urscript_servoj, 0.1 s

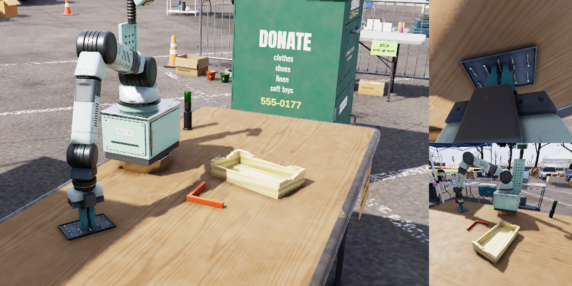R joints 79 62 2 94 -5 24 -40, 111 -523 15, 0 0 -100, -55 -84 0, 11. Camera 987 -1631 770, -37 87 -34, 92 39 2
servoj([1.3771, 1.0805, 0.0361, 1.6447, -0.0859, 0.4167, -0.7032])
rq_move(225)

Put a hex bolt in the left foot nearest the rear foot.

rq_move(254)
